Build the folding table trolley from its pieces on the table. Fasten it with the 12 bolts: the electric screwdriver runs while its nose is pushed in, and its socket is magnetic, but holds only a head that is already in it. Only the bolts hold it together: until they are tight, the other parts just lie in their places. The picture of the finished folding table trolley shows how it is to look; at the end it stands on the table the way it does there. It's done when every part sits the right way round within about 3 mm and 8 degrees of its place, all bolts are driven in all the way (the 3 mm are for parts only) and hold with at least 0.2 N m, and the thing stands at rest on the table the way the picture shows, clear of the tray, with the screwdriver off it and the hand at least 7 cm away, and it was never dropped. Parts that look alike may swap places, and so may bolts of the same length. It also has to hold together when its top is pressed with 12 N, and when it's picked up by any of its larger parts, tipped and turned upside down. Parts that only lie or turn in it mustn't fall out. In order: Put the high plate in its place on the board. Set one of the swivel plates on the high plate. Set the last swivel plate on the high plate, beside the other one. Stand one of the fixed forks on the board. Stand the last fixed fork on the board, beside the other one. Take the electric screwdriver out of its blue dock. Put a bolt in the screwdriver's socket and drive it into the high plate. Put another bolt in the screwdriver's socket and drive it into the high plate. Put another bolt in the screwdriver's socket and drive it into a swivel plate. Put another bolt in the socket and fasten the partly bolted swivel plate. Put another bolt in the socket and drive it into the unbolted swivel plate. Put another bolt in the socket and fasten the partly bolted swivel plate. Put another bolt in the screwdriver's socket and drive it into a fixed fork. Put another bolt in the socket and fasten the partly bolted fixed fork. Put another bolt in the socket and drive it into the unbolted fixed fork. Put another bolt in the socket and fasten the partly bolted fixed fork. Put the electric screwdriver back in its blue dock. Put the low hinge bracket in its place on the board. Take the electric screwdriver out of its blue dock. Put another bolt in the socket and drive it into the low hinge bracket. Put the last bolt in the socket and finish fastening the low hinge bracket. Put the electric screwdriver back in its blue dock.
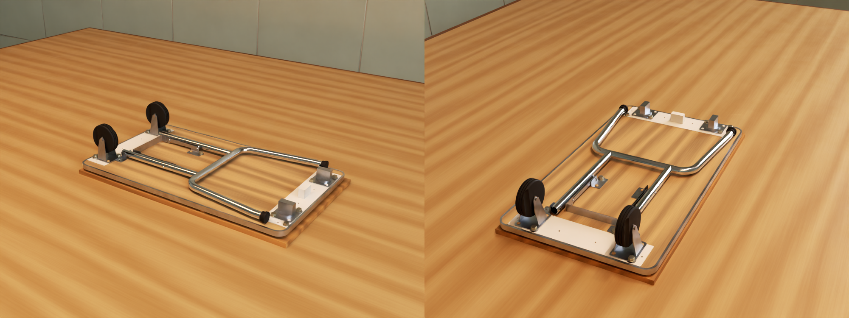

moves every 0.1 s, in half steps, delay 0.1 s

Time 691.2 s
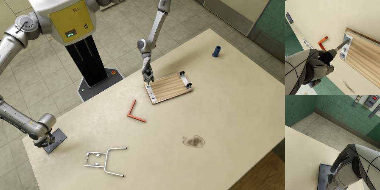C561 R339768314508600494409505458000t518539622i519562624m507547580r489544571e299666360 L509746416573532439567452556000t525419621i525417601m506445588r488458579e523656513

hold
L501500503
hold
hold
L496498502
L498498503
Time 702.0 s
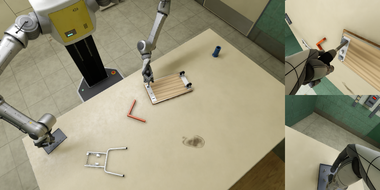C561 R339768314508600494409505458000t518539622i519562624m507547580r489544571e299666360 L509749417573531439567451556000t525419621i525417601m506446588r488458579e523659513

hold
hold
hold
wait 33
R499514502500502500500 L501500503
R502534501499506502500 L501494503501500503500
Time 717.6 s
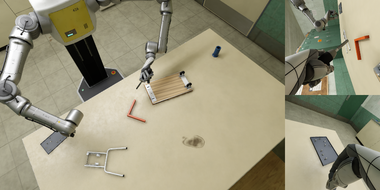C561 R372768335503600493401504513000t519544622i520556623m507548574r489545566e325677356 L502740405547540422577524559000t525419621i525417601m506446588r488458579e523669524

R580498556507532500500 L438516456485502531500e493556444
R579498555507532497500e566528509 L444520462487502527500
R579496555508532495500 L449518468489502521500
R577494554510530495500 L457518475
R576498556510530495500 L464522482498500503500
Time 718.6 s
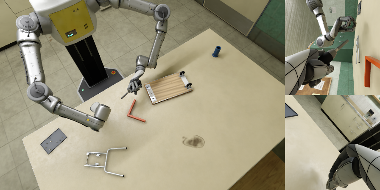C561 R416768365509599507426502567000t519544622i520556623m507548574r489545566e355692363 L482750391536541416569549553000t525419621i525417601m506446588r488458579e519690507

R572494551514532485500
R568492550512530484500
R564490545511528483500t500502500 L497498501
R556486538511526483500
R546482532510522485500
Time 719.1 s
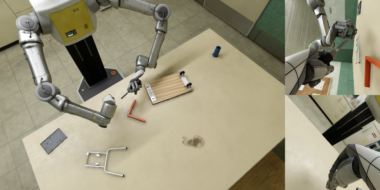C561 R436766378524596514448501585000t519544622i520556623m507548574r489545566e361699367 L482750391536541416569549553000t525419621i525417601m506446588r488458579e519690507

R538478526506516487500i501497499
R529478521504510490500t500503499 L497496501
R521478516502506494500t500503499
R512482510t500503499
Rt500503499
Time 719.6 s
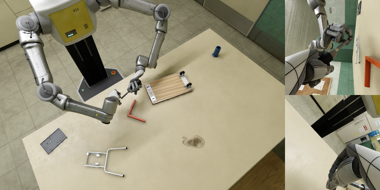C561 R446760384533593514458501591000t519544623i520556624m507548574r489545566e362701369 L482750391536541416569549553000t525419621i525417601m506446588r488458579e519690507

R497494501t500503499
Rt500503499
R497496501
hold
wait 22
Ri500498499
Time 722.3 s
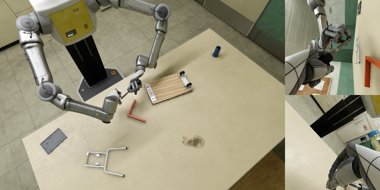C561 R446760384534593515458501591000t519544623i520556624m507548574r489545566e363700369 L482750391536541416569549553000t525419621i525417601m506446588r488458579e519690507

hold
hold
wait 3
R499498502
R502494504500498500500
R504494505
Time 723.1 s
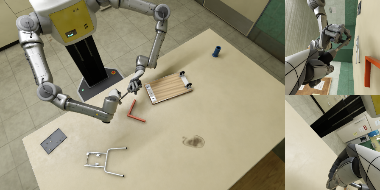C561 R446760384534593515458501591000t519544623i520556624m507548574r489545566e363700369 L482750391536541416569549553000t525419621i525417601m506446588r488458579e519690507

R502496504
R501498503499500497500
hold
R499498502500500500500
hold
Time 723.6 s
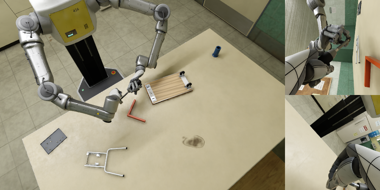C561 R448759385534593515457502590000t519544623i520556624m507548574r489545566e364700369 L482750391536541416569549553000t525419621i525417601m506446588r488458579e519690507

hold
R498496503
R500496504
R501494503
R498494503493504496500 L496500502507496504500
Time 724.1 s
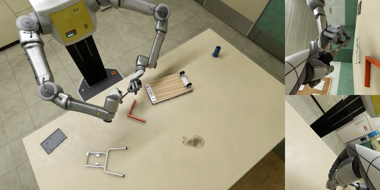C561 R448759385534593515457501590000t519544623i520556624m507548574r489545566e364700369 L482750391536541416569549553000t525419621i525417601m506446588r488458579e519690507

R497496505483512489500 L497504508517488511500
R496496507476518485500 L495504511524482515500
R494496506473520483500 L494502513527480517500e501496503
R494498506473518483500 L494502513527480517500
R496498507475518484500 L494504513528480516500
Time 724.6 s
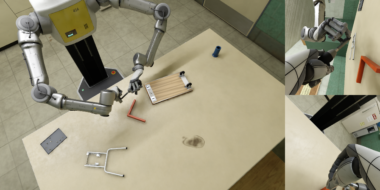C561 R448758386543590495469520593000t519544623i520556624m507548574r489545566e355698365 L482752393540557428558546568000t525419621i525417601m506446588r488458579e519690509

R496500507475518484500 L493504515528480516500
R496498507476518482500 L490502515528480516500
R496498507476518482500 L490502515528480516500
R496500507475518484500 L490500515528480516500e504462464
R497500505480514487500 L492500512521484511500
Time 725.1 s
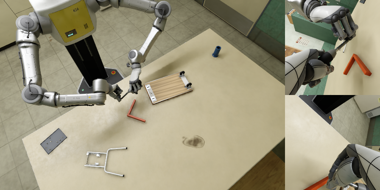C561 R448759386553578465490546588000t519544623i520556624m507548574r489545566e347695362 L481754397540579453537533587000t525419621i525417601m506446588r488458579e520683504

R496500502 L496498507
R494500498498502499500
R492504497
R492504497
R492502497
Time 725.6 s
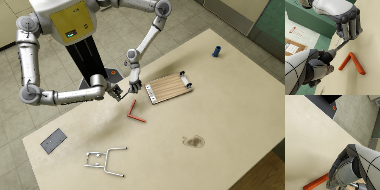C561 R448759386554571455499554584000t519544623i520556624m507548574r489545566e345695361 L480755399539585464530526592000t525419621i525417601m506446588r488458579e521680501

R492502497
R491502499
R491502499
hold
R497500501
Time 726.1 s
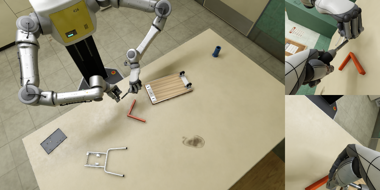C561 R446760385554571455499554584000t519544623i520556624m507548574r489545566e344695361 L480755399539585464530526592000t525419621i525417601m506446588r488458579e521680501

hold
hold
R499498502498500499500
hold
hold
hold
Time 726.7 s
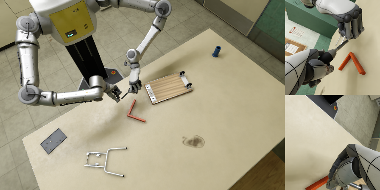C561 R446761385554571454499555584000t519544623i520556624m507548574r489545566e344695361 L480755399539585464530526592000t525419621i525417601m506446588r488458579e521680501

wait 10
Ri500497498
hold
Rt501502499
Rt501502499
Rt501502499
Rt501503499
Rt501503499
Rt501503499
hold
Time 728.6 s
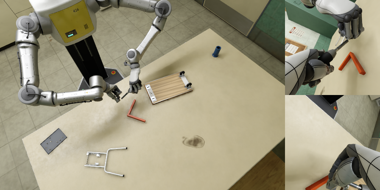C561 R446761385554571454499555584000t519544623i520556624m507548574r489545566e344695361 L480755399539585464530526592000t525419621i525417601m506446588r488458579e521680501

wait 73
R501498503
R502496504
R505494503
R505492503
R505492503
R502494504
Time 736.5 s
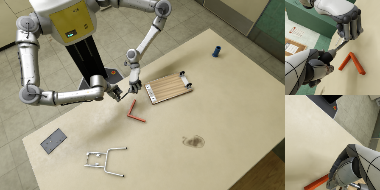C561 R447760385554571454499555584000t519544623i520556624m507548574r489545566e345695361 L480755399539585464530526592000t525419621i525417601m506446588r488458579e521680501

R500496504
hold
R498496503
R501496503
hold
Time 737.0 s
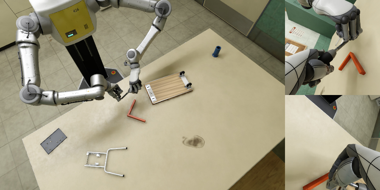C561 R448759386554571454499555584000t519544623i520556624m507548574r489545566e346695361 L480755399539585464530526592000t525419621i525417601m506446588r488458579e521680501

R498496503
hold
hold
R498496499505496503500 L498496499494504498500
R499496497517488511500 L500494493482512491500
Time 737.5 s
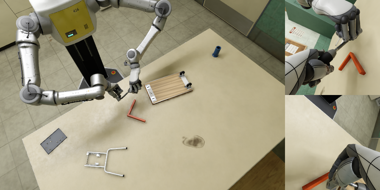C561 R448759386554571454499555584000t519544623i520556624m507548574r489545566e346694361 L480755399539585463530526592000t525419621i525417601m506446588r488458579e521679501

R502496497524482515500 L502494489476516485500e496532521
R502496497526480514500 L502494489475518484500
R500496496528482516500 L502494489472520484500
R502498497527482517500 L502494489472520484500m500501496e493536522
R503498495525480516500 L502492489472520484500
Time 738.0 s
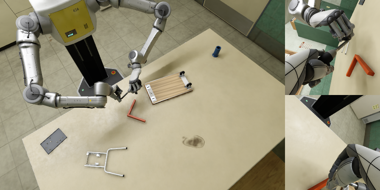C561 R448758386549584479480535592000t519544623i520556624m507548574r489545566e350696363 L481753396541570441547539579000t525419621i525417601m506446588r488458579e520688508

R503498495525480516500 L499490490472520484500
R502496497525482516500 L499492490474520486500
R502496497525482516500t500502499 L498492489475520484500
R499498497520486513500 L496492491480516487500
R497504498
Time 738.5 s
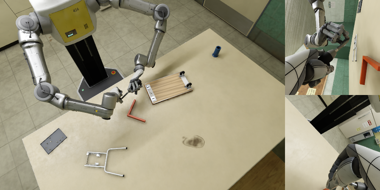C561 R449758385537592510460506591000t519544623i520556624m507548574r489545566e362698368 L482750392538545419566548558000t525419621i525417601m506446588r488459578e518694510

R494504498
R489502498
R489502498500500500500
R490504496
R490504496t500502499
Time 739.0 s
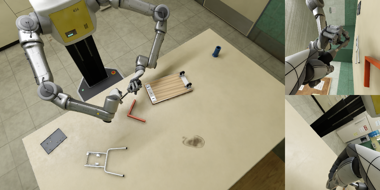C561 R448759385534593515457501590000t519544622i520556623m507548574r489545566e364699369 L482750391536541416569549553000t525419621i525417601m506446588r488459578e518694510

R490504496t500502499
hold
R494500501
hold
hold
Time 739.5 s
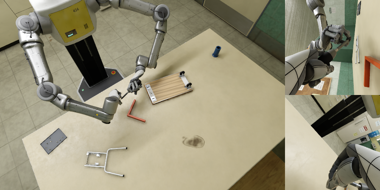C561 R447760384534593515457501590000t519545622i520555623m507548574r489545566e363699368 L482750391536541416569549553000t525419621i525417601m506446588r488459579e518693510

hold
hold
hold
hold
hold
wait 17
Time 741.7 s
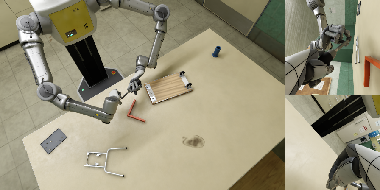C561 R447760384534593515457501590000t519545622i520555623m507548574r489545566e363699368 L482750391536541416569549553000t525419621i525417601m506446588r488459579e518693509

hold
hold
hold
hold
hold
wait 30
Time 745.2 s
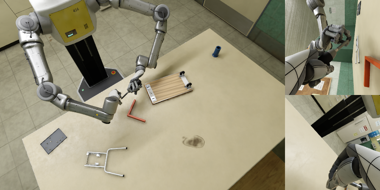C561 R447760384534593515457501590000t519545622i520555623m507548574r489545566e363699368 L482750391536541416569549553000t525419621i525417601m506446588r488459579e518693509

hold
hold
hold
hold
hold
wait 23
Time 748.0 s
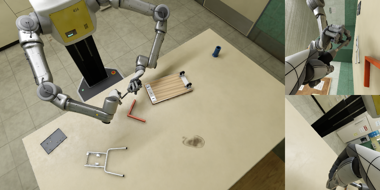C561 R447760384534593515457501590000t519545622i520555623m507548574r489545566e363699368 L482750391536541416569549553000t525419621i525417601m506446588r488459579e518693509

hold
hold
hold
hold
hold
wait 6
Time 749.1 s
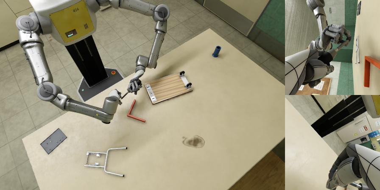C561 R447760384534593515457501590000t519545622i520555623m507548574r489545566e363699368 L482750391536541416569549553000t525419621i525417601m506446588r488459579e518693510

hold
hold
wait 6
R489492495i500499500 L506490506
R471484486t500499500i500502500m499500502r500499502 L521478516503500499500
R451476476498490503500t499496500i499505501m499501503r500499505 L535466527510494492500e513456527
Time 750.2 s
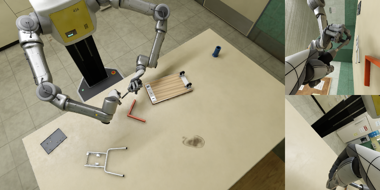C561 R445759383534593515457501590000t519545622i520556623m507548574r489545566e362699368 L483749392536541416569548553000t525419621i525417601m506446588r488459579e519693510

R433474464494474510500t499495500i499506500m500501504r500499505 L543456537523484479500
R424476456489464514500m500500502 L541452543534476469500e516436534
R420482454486458517500i500502500m500500502 L535456546540474464500
R417484452486454517500 L534464543544472461500
R413488451486452515500m500500502 L535472541545470460500e506408454
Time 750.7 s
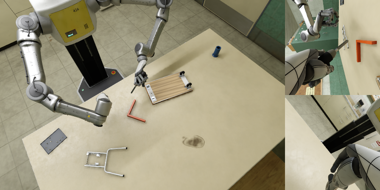C561 R426754372520597514433503574000t518540622i519562623m507548578r489543571e356691363 L496739403560549437566514574000t525419621i525417601m506446588r488459579e523677518

R408492451485452512500m500499501e480442480 L534482543546470458500i499506498
R410490452485452509500m500499501e476430478 L529488540545472460500e496444429
R409492454485454509500 L523500534541474465500
R411490453486454507500 L518508524537476469500
R409496454487452506500 L511526516528480475500
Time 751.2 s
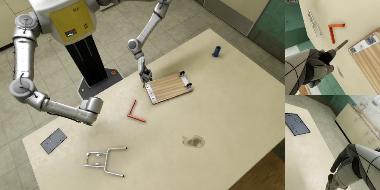C561 R400752357507600506406505534000t518540622i519562624m507547580r489543571e345673357 L507737415590538477539459582000t525419621i525417600m506446588r488459579e522659501

R407496452488452504500e447456490 L505534508516488486500e490520446
R408496455488452504500 L498536503505494496500
R410496459489452502500 L498530503
R410498459492452502500 L498520503
R410500455493452500500 L496508502
